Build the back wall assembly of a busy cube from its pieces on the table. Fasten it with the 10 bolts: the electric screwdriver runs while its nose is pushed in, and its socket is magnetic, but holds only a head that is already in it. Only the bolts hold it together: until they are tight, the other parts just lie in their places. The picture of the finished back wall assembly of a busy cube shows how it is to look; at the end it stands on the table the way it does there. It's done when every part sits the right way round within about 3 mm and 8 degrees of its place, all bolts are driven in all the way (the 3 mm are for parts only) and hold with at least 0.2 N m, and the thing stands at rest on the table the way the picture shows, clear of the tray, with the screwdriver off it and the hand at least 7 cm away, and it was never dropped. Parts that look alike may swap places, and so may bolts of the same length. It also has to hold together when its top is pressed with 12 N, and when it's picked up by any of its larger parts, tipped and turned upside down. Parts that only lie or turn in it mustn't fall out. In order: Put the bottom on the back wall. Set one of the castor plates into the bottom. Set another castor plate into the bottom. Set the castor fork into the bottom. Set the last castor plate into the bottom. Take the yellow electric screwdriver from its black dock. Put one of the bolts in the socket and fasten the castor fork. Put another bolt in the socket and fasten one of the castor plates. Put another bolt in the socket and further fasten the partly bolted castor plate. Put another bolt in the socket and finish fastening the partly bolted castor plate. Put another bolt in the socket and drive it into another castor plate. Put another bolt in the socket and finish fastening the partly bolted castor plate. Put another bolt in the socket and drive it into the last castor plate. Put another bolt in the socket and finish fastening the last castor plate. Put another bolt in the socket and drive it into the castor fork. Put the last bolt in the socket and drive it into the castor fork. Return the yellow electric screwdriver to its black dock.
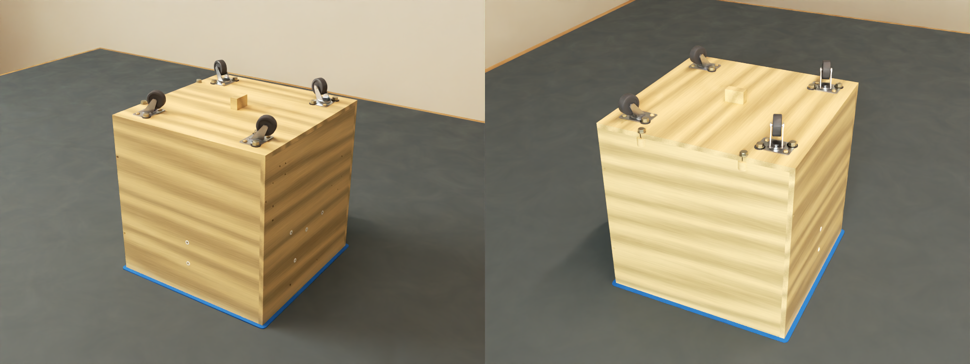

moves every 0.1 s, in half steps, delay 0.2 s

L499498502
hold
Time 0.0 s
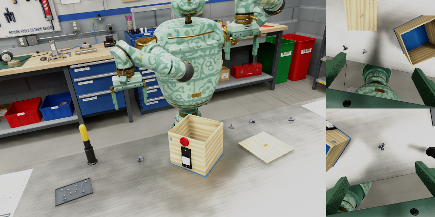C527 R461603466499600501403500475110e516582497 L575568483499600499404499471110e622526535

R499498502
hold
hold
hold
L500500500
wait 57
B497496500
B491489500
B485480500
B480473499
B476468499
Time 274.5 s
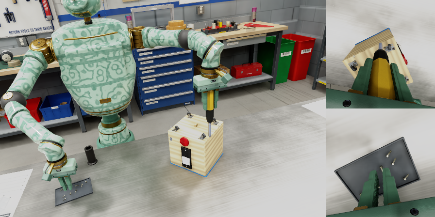C527 R390671424499600501401499484009e338590469 L538603446499600500404499472028e524552517

L499508502
hold
hold
hold
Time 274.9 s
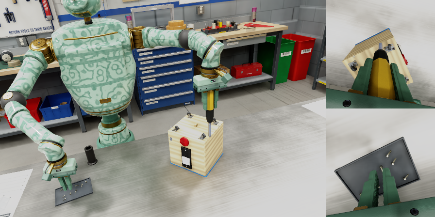C527 R390671424499600501401499484009e338590469 L538603446499600499404499471028e525552518

Le499530497
hold
L501510503
hold
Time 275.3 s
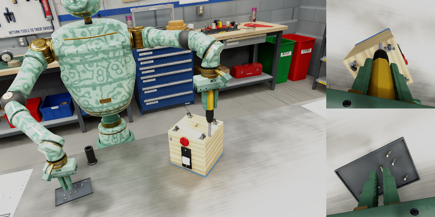C527 R390670424499600501401499484009e338590469 L538603446499600499404499472028e525554518

hold
hold
hold
L499508502
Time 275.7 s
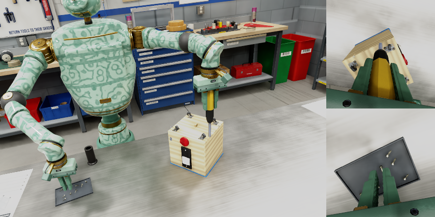C527 R390670424499600501401499484009e338590469 L538603446499600499404498472028e525556518

hold
hold
hold
L501508503
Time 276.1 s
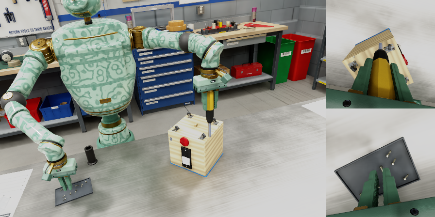C527 R390670424499600501401499484009e338590469 L538604446499600499404499472028e525556518

hold
hold
L499508502
hold
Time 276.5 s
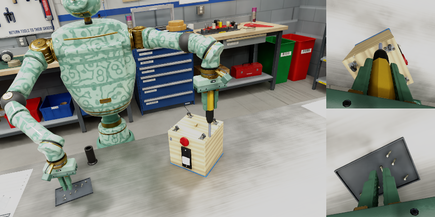C527 R390671424499600501401499484009e338590469 L538604446499600499404498472028e525556518

hold
hold
L501508503
hold
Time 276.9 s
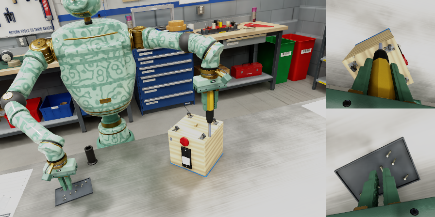C527 R390671424499600501401499484009e338590469 L538604446499600499404499471028e525556518

L499508502
hold
L499508502
hold
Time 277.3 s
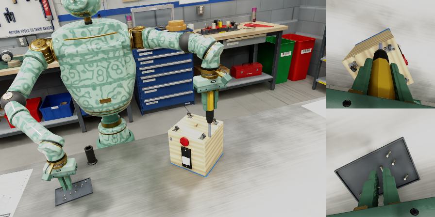C527 R390670424499600501401499484009e338590469 L538604446499600499404498472028e525556518

hold
R499502502 L501508503
R499506504
R500510508500498500500
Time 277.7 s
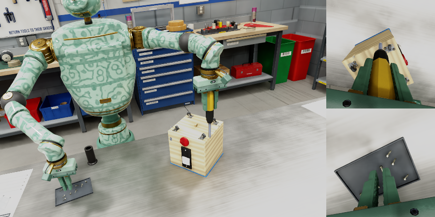C527 R390671424499600501401499484009e338590469 L538604446499600499404499472028e525556518

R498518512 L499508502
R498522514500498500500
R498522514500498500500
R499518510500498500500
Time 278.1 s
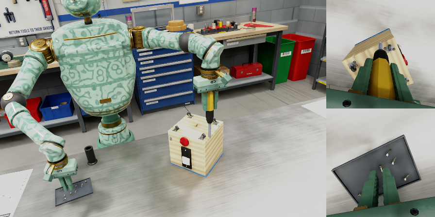C527 R390673425499600501401499484009e338591469 L538604446499600499404499471028e525556518

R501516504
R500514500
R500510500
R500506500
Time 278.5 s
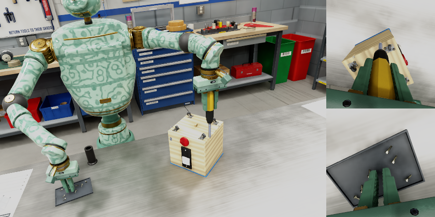C527 R390677427499600501402499482009e338593470 L538604446499600499404499471028e525556518

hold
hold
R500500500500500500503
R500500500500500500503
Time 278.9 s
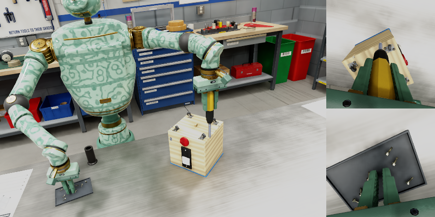C527 R390679427499600501402499482009e339594471 L538604446499600499404499471028e525556518

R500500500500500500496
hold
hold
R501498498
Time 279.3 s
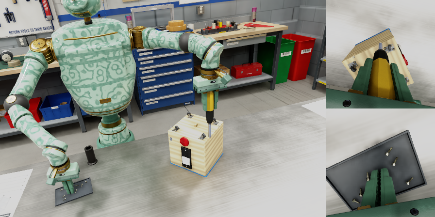C527 R390679427499600501402499482003e339594471 L538604446499600499404499471028e525556518

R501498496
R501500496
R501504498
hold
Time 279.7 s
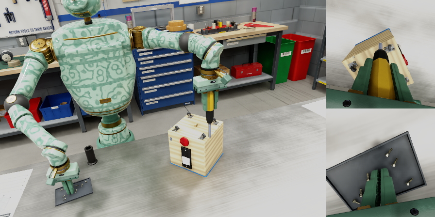C527 R390679427499600501402499482003e339594471 L538604446499600499404499471028e525556518

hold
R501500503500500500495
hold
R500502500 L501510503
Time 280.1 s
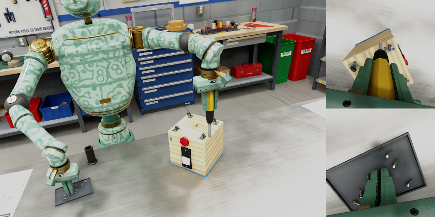C527 R390679426499600501402499482002e339594471 L538604446499600499404499472028e525556518

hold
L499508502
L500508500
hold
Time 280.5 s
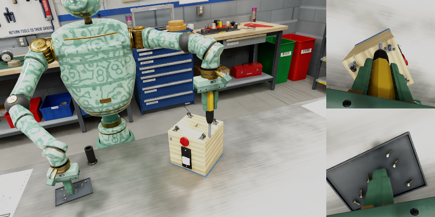C527 R390679427499600501402499482000e339594471 L538604446499600499404498472028e525556518

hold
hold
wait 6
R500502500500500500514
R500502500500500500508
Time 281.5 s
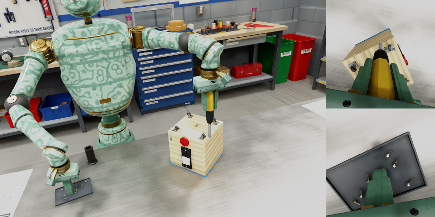C527 R390679427499600501402499482000e339594471 L538604446499600499404499472028e525556517

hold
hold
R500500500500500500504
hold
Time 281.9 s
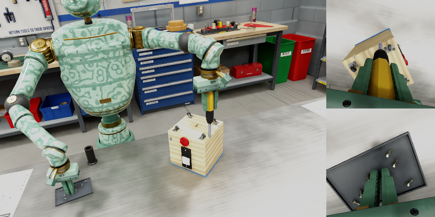C527 R390679427499600501402499482006e339594471 L538604446499600499404499472028e525556517

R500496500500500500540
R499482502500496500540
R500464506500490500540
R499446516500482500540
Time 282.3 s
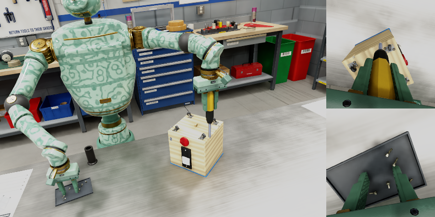C527 R390679427499600501402500482050e339594471 L538604446499600499404499472028e525556517

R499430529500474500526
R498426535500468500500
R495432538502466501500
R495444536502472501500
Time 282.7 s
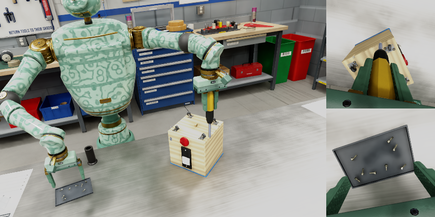C527 R390666431499600500406499467105e332589470 L538604446499600499404499472028e525556517

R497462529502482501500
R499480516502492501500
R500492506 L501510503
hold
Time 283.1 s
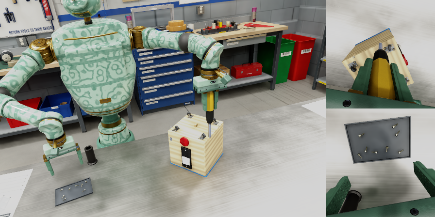C527 R389655439499600500413500451105e324583469 L538604446499600499404499472028e525556517

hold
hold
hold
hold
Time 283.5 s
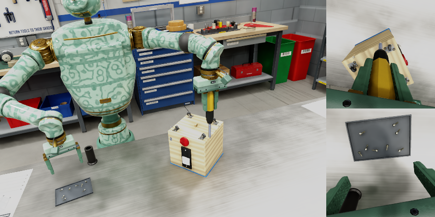C527 R389655439499600500413500451105e324583469 L538604446499600499404499472028e525556518

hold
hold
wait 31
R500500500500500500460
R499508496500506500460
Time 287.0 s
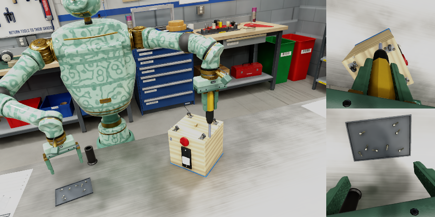C527 R389655439499600501413500451105e324583469 L538604446499600499404499472028e525556518

R499518491500512500460
R498532485500524500460
R496542478500534500460
R493548475499536502475
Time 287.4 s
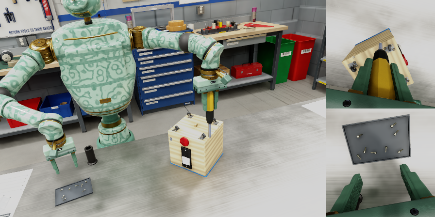C527 R389658437499600501410500457048e324584469 L538604446499600499404499472028e525556518

R493546475500532500500
R493538481500524500500
R497526489498516499500
R500514494498508499500
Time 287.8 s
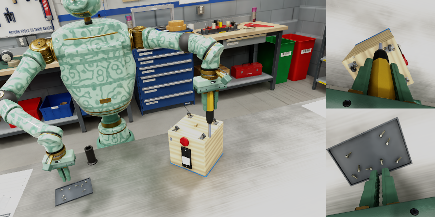C527 R387668432499600502402499481006e328588470 L538604446499600499404499472028e525556518

hold
hold
hold
hold
hold
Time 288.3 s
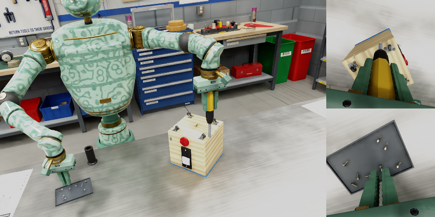C527 R387670431500600501401500486006e330590471 L538604446499600499404499472028e525556518

hold
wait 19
R500500500
R499504502
R500510506
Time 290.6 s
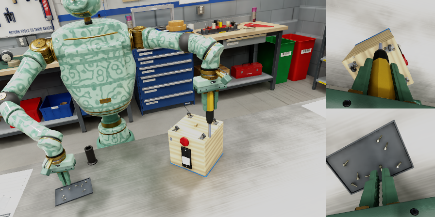C527 R387670431500600501401500486006e330590471 L538604446499600499404499472028e525556518

R499516510
R498520514500502500500
R498520514
R499520510
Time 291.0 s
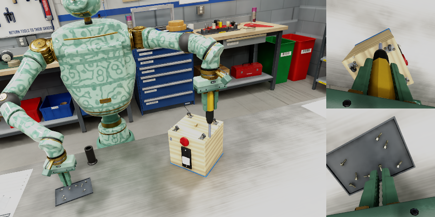C527 R386673432500600501401500486006e330591471 L538604446499600499404499472028e525556518

R501518504
R501516503
R500512500
R500506500
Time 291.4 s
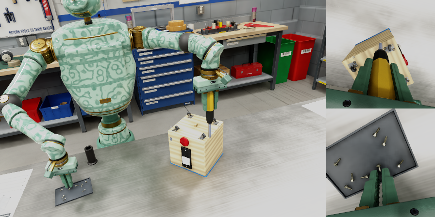C527 R386677434500600501401500487006e330593472 L538604446499600499404499472028e525556518

R500502500
hold
R500500500500500500503
R500500500500500500503
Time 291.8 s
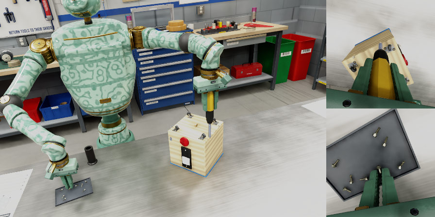C527 R386679434500600501401500486006e331594473 L538604446499600499404499472028e525556518

hold
R501500496
R502500494
R502500494
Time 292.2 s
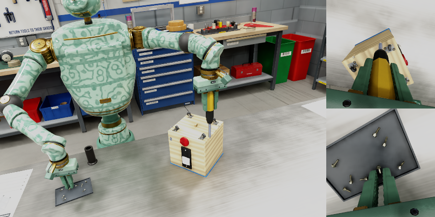C527 R386679434500600501401500486009e331594473 L538604446499600499404499472028e525556518

R503502499500500500503
R502502501499500502503
R500502500499500502495
R501500498500500500500
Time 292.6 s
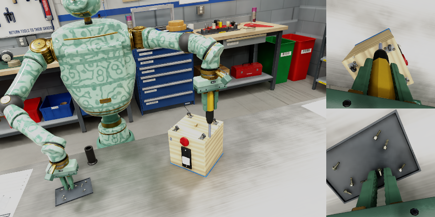C527 R386679433500600501401500487012e332594472 L538604446499600499404499472028e525556518

hold
hold
hold
hold
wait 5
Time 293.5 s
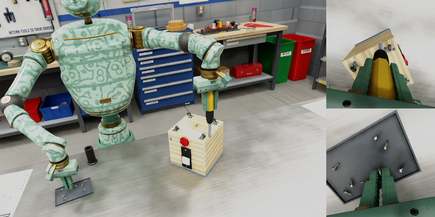C527 R386679433499600501401499487006e332594472 L538604446499600499404499472028e525556518

hold
hold
hold
hold
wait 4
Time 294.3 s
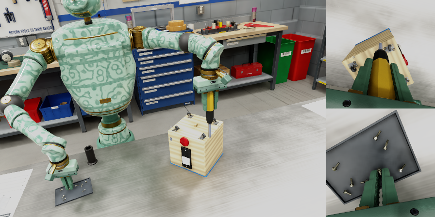C527 R386679433499600501401499487006e332594472 L538604446499600499404499472028e525556518

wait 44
R500498500500500500503
R500496500500500500540
R501486503500496500540e495486494
R501472504500490500540
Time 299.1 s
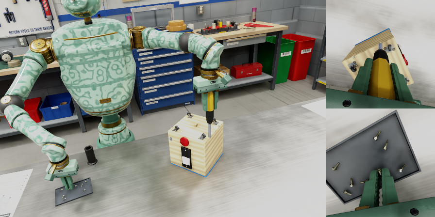C527 R386679433499600501401499487006e332594472 L538604446499600499404499472028e525556518

R504450508500482500540
R507432513500470500526
R509426518502464501500
R511426518502462501500
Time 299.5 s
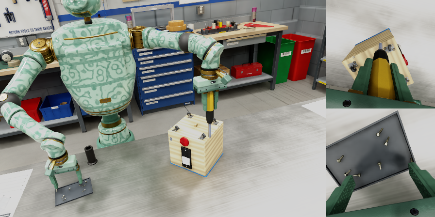C527 R387673434499600500402499479089e329590471 L538604446499600499404499472028e525556518

R510438516500468500500
R507456513500480500500
R504476508502490501500
hold
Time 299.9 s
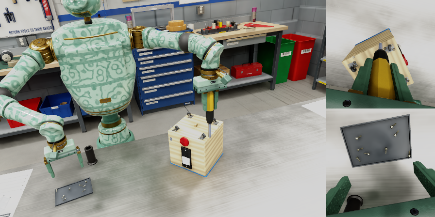C527 R389658438499600500411499455104e325583469 L538604446499600499404499472028e525556518

hold
R502500501
hold
hold
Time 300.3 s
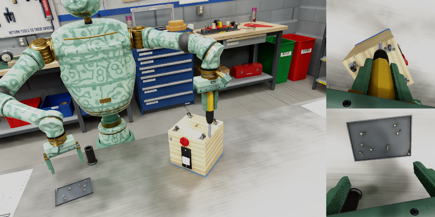C527 R389655439499600501413499451104e324582469 L538604446499600499404499472028e525556518

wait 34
R500500500500500500460
R497508495500506500460
R497518489500514500460
R498532480500524500460
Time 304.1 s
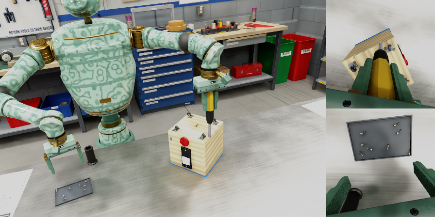C527 R389655439499600501413499451099e324582469 L538604446499600499404499472028e525556518

R495544475500532500460
R493550475500534500479
R495548475500532500500
R495536482498524499500
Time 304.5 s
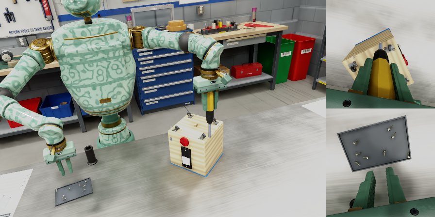C527 R388661435499600501406500466019e327585469 L538604446499600499404499472028e525556518

R497524489498516499500
R499512496
hold
R500500500
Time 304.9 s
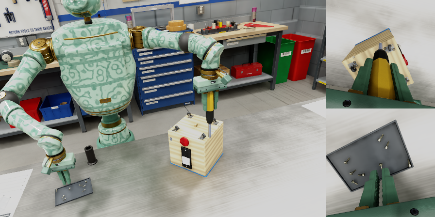C527 R387670431499600501401500484007e330589470 L538604446499600499404499472028e525556518

hold
hold
hold
hold
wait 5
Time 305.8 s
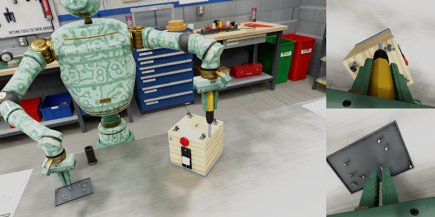C527 R387670431500600501401500484007e330589470 L538604446499600499404499472028e525556518

hold
hold
hold
hold
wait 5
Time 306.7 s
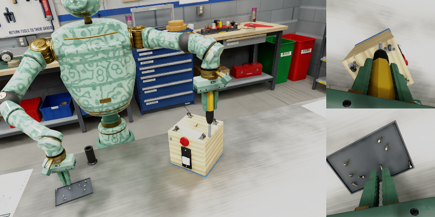C527 R387670431500600501401500484007e330589470 L538604446499600499404499472028e525556518

hold
hold
hold
hold
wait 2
